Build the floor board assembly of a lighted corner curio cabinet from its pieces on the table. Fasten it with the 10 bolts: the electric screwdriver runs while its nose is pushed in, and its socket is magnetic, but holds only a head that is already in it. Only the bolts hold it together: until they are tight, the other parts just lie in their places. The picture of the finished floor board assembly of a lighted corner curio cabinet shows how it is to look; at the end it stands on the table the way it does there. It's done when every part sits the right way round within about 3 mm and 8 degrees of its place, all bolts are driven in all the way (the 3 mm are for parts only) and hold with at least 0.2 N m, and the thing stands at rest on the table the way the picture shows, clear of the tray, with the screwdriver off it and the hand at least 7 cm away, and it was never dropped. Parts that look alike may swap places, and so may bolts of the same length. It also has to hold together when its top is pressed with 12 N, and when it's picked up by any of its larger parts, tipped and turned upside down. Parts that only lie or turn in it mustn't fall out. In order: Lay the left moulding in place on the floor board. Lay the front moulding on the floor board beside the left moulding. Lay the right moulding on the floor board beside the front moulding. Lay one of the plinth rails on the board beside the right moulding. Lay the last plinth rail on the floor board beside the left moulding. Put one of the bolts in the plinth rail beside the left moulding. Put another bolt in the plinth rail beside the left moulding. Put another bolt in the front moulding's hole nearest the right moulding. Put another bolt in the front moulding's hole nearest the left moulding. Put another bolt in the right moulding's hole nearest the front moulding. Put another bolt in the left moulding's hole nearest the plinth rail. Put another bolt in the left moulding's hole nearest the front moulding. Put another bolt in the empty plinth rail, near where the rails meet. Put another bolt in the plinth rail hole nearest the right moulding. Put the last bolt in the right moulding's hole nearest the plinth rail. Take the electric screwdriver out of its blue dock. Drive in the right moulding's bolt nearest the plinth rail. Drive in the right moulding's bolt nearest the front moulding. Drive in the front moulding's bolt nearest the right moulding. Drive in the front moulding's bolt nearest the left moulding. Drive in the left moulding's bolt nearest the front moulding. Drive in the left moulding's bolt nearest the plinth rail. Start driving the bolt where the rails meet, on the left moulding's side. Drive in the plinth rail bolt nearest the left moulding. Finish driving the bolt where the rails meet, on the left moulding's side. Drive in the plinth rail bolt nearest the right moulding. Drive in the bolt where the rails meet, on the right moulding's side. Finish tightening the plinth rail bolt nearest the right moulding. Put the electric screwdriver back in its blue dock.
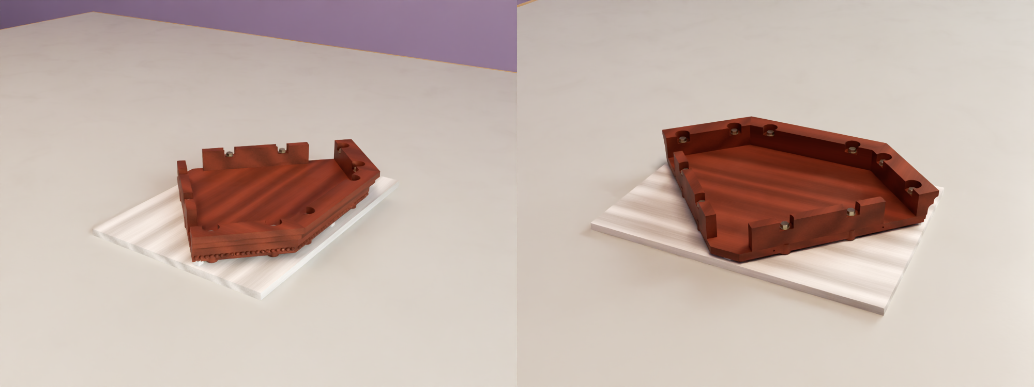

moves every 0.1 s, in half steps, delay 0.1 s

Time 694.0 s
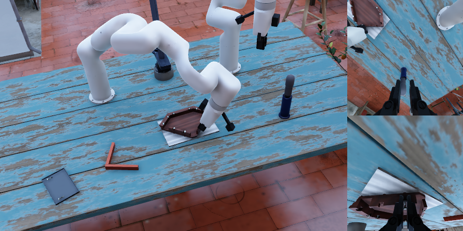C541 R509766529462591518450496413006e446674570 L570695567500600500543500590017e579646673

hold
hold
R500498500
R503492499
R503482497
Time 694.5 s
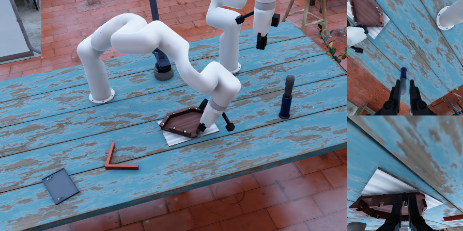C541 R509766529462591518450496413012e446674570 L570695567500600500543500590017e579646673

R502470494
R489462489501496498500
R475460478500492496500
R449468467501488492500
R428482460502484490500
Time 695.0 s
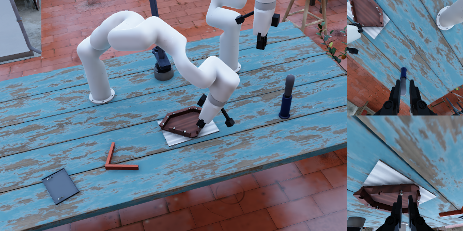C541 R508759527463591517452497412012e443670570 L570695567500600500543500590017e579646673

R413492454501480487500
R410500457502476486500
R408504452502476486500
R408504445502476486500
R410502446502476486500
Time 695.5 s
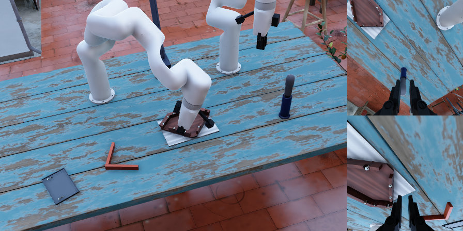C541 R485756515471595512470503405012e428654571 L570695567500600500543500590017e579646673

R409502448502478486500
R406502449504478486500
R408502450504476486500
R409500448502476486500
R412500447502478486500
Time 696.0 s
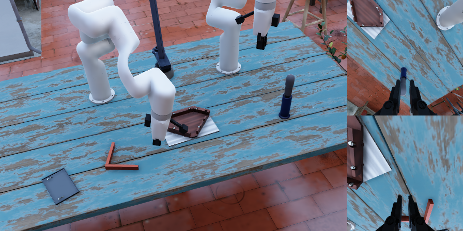C541 R461757502482598509493508401012e414647571 L570695567500600500543500590017e579646673

R413500450502478486500e470492498
R408502450502476486500
R409502448502476486500
R405500446502476486500
R409500448502478486500
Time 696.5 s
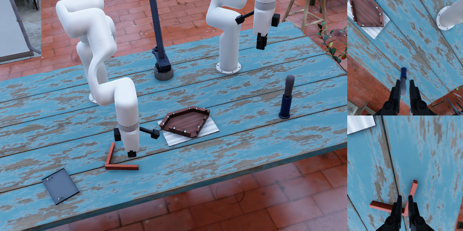C541 R436757488493599508515509402012e405645569 L570695567500600500543500590017e579646673

R412502451502478486500
R408506450502476486500
R411506449502476486500
R408506450504476486500
R406506451504476486500
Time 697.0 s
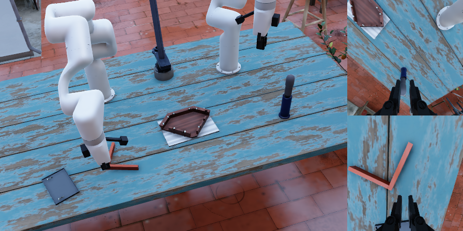C541 R412758475504599510537508408012e397648562 L570695567500600500543500590017e579647673

R404506450502476486500
R406510451502478486500
R411510449502478486500
R415512450502478486500
R424516459503482488500
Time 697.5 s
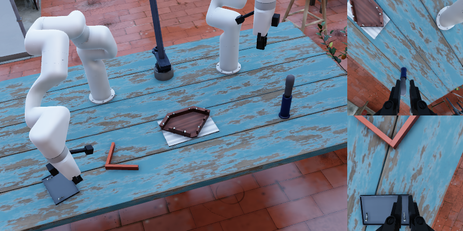C541 R388760462514598514557504418012e387657551 L570695567500600500543500590017e579647673

R444524467502486490500
R467530480501490494500
R480532491
R495526496
R497516497
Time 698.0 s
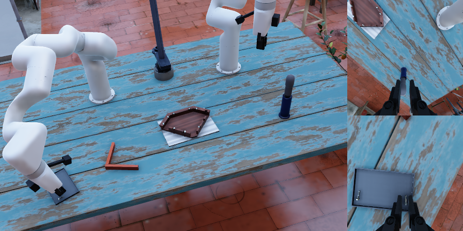C541 R374766455520596518566500425012e379668542 L570695567500600500543500590017e579646673

R498508499
hold
hold
hold
hold
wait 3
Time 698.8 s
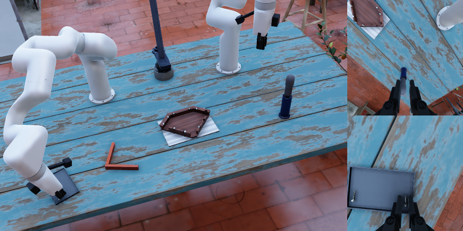C541 R374768454520597517566500425012e379669541 L570695567500600500543500590017e578646673

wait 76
R500504500497500497500
R500506500492500492500
R497508501491500492500
R503506499489500491500
R502508501
R497506501497502497497
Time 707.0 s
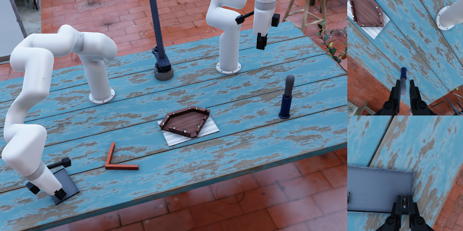C541 R374770454524596512566493425012e377667543 L570695567500600500543500590017e578646673

R500502500498504499500
R499504502500506500500
R498502504500512500500e507494503
R498502504500516500500
R498500504500518500500
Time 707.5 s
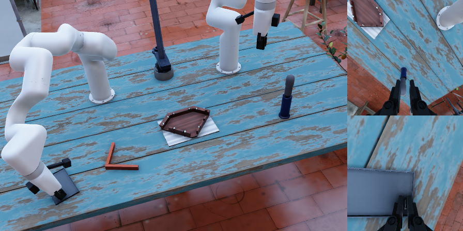C541 R374771455527596509562490422008e377666544 L570695567500600500543500590017e578646673

R496500505500516500500
R497500501503508503500
R498500499508504506500
R503502499512500507500
R496504498512500507500
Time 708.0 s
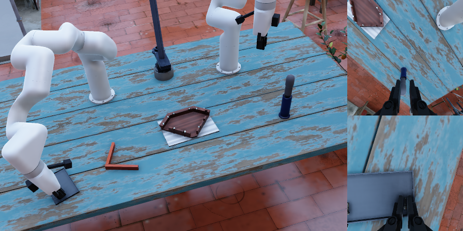C541 R374771455526596508553493416008e379666544 L570695567500600500543500590017e578646673

R499504497
R501506498504500502500
R499504497
R500506500
R500500500
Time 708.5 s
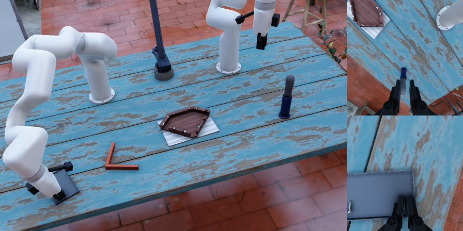C541 R373772455522596514553500415008e379669542 L570695567500600500543500590017e578646673

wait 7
R500500500500500500491
hold
hold
hold
hold
hold
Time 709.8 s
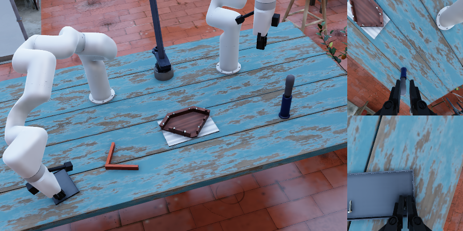C541 R373772455522596514553500415006e379669542 L570695567500600500543500590017e578646673

hold
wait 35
R502496501
R500492504
R495486511500504500500
R490484524500510500500
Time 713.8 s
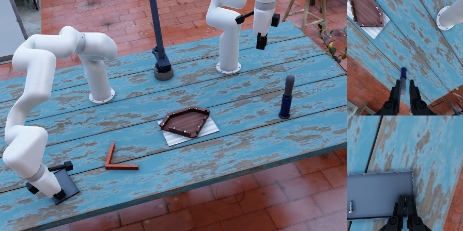C541 R373771455522596514553500415006e380668542 L570695567500600500543500590017e578646673

R481486544500518500500
R477486560500522500500
R472494566502524501500
R475500563502524501500
R482508547503518499500
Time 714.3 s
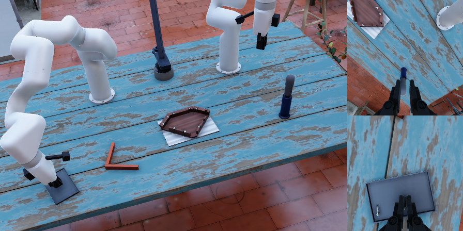C541 R368768467524597511539500408006e379658551 L570695567500600500543500590017e578646673

R487510529500510500500
R493510517
R498506504500502500500
R500504500
hold
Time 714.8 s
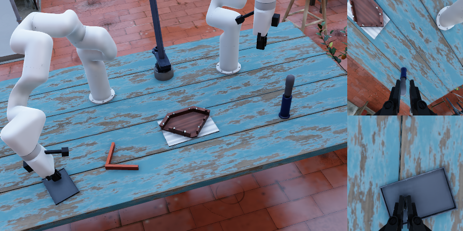C541 R366769474525596509531501405006e379654555 L570695567500600500543500590017e578646673

hold
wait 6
R498500499
R498502499
R498504499
R500506500
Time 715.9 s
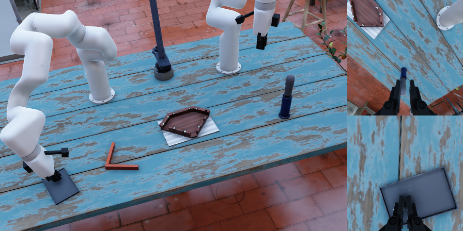C541 R365770474525596509531501405006e379654554 L570695567500600500543500590017e578646673

R500506500
R500506500
R500504500
R500504500
R500506500
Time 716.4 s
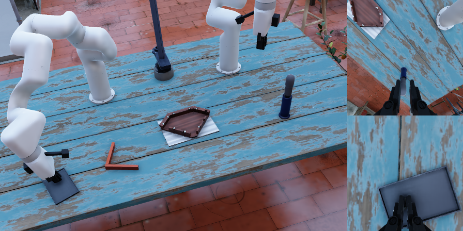C541 R365771474525596509530501405006e378655554 L570695567500600500543500590017e578646673

hold
R500500500
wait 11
R500500500500500500514
R500500500500500500507
hold
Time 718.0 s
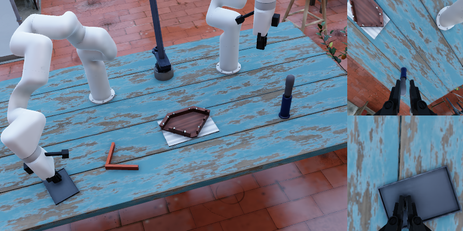C541 R365772474525596509530501405006e378655553 L570695567500600500543500590017e578646673

hold
hold
R500498500
R502494501
R500490500499500497500
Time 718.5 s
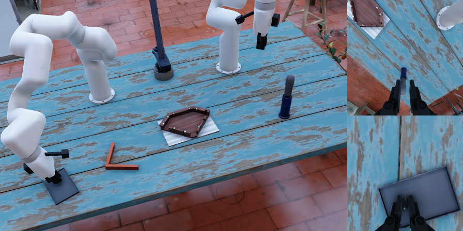C541 R365772474525596509530501405013e378655553 L570695567500600500543500590017e578646673

R500486500501500494500
R496488500504502486500
R498488499506500481500
R496496500509502473500
R497498497510502467500
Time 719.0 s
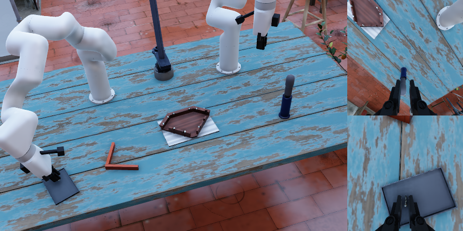C541 R365769474535593512530500405013e376656553 L570695567500600500543500590017e578646673

R494500499510502465500
R494500499510502465500
R496498498510502465500
R491500501511502463500
R494498498509502463500
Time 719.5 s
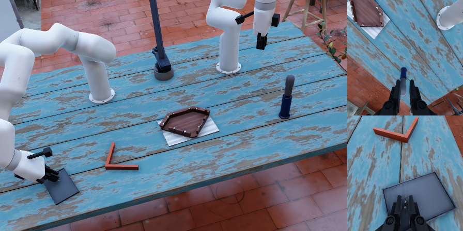C541 R364768474562577518528500404013e365666548 L570695567500600500543500590017e578646673

R494500499510502465500
R494500499509502469500
R496500500508502471500
R496500500507502479500
R498500499504500486500
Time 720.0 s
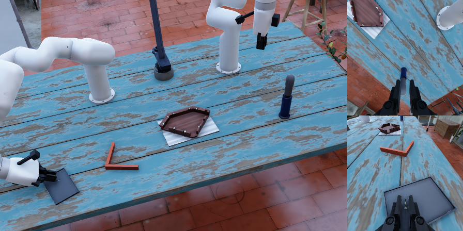C541 R362767474580555522527500404013e354683544 L570695567500600500543500590017e578646673

hold
R500502500501500498500
hold
hold
hold
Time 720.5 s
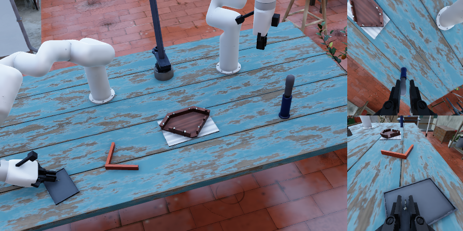C541 R362768473583551523527500404013e352688543 L570695567500600500543500590017e578646673

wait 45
R501504498500502500500
R501508498
R500510500501504498500
R500508500
R498508499
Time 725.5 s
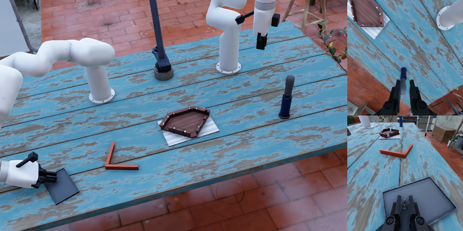C541 R362769473583551522525500403013e352688543 L570695567500600500543500590017e578646673

R503506499
R502506501
R500504500
R498504499
R500504500
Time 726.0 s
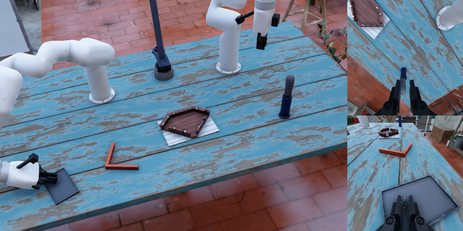C541 R362771473583551521525500403013e351689543 L570695567500600500543500590017e578646673

hold
R501504503
R499506502500500500487
R500500500
hold
hold
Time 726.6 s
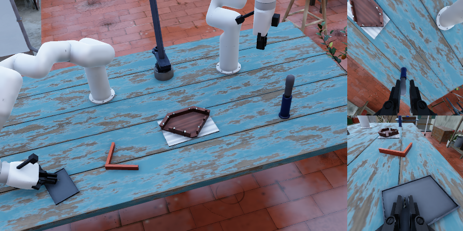C541 R362771473583551521525500403009e351689543 L570695567500600500543500590017e578646673

hold
hold
hold
hold
hold
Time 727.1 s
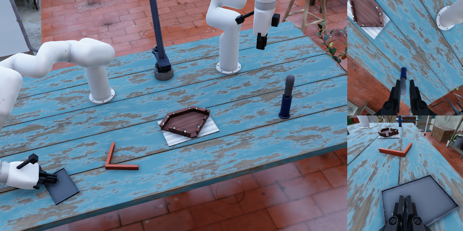C541 R362771473583551521525500403006e351689543 L570695567500600500543500590017e578646673

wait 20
R500498500
R500496500
R502486501
R502474501
R509462504500502504500
R523458512501502509500
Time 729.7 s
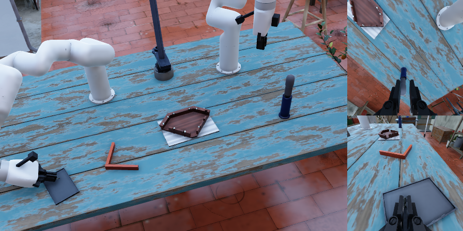C541 R363767473583551521524500403006e351687543 L570695567500600500543500590017e578646673

R548462520501504513500
R570472530501506518500
R584480538501510524500
R594484545502510527500
R595484547503510528500
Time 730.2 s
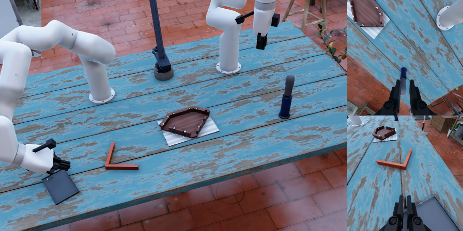C541 R377760479577561518519504402006e362664551 L570695567500600500543500590017e578646673

R597486548503510528500
R597486544501510529500
R595488543501510529500
R591490541502510527500
R590492543503510528500
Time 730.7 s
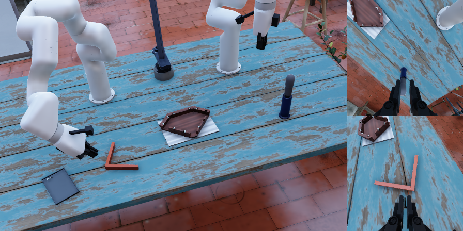C541 R404756492559580512507510401006e380645567 L570695567500600500543500590017e578646673

R597494544503510528500
R597494544502510527500
R595496543502510527500
R597498544502510527500
R595500543502510527500
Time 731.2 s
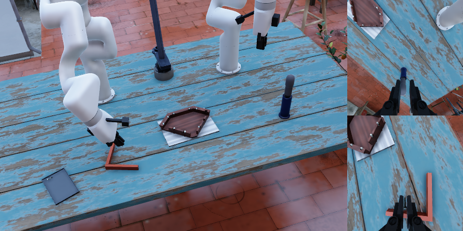C541 R429754503539591510495513401006e391638581 L570695567500600500543500590017e578646673

R597500544502510527500
R599498544502510527500
R597498544502510527500
R595498543502510527500
R594498540502510527500
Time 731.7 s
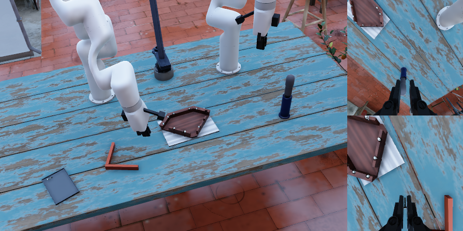C541 R455754514517598509483512402006e397638585 L570695567500600500543500590017e578646673

R594498540502510527500
R594498540502510525500
R597500542502510525500
R593502542502510527500
R593502542503512528500
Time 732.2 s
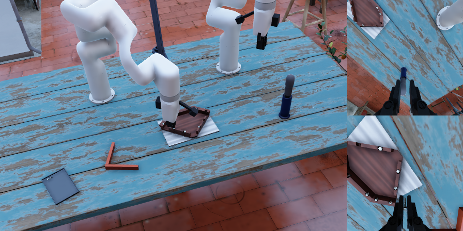C541 R477754523496599510473509404006e407642577 L570695567500600500543500590017e578646673

R598498546502510527500
R592500544502510527500
R597502544502510527500
R590508539502510525500
R574512531502508520500
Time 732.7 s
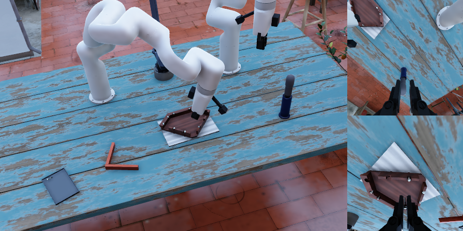C541 R505755536471595514461502408006e428657567 L570695567500600500543500590017e578646673

R551520522502506516500
R530528515501502509500
R513528506
R506518502500500500500
R501512503
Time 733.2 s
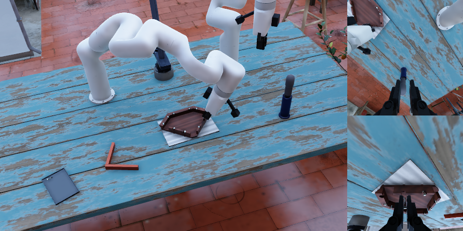C541 R514760540463591516458499409006e443672566 L570695567500600500543500590017e578646673

hold
hold
hold
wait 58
R500502500
R500504500497502501500
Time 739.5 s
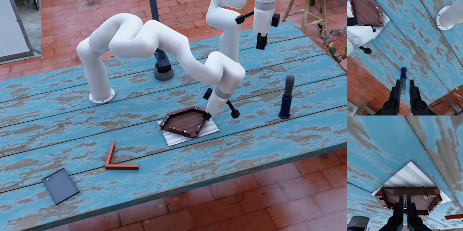C541 R514761540463591516458499409006e443673566 L570695567500600500543500590017e578646673

R499508502
R499510502497500501500
R498510499
R500508500
hold
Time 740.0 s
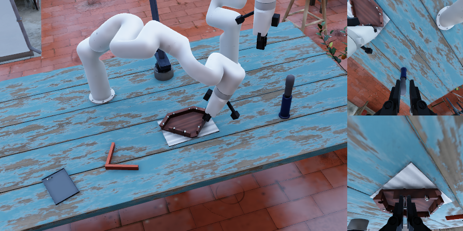C541 R514763540462591515457497410006e443673567 L570695567500600500543500590017e578646673

R499504502
R500504500
hold
R501504498
R500506500
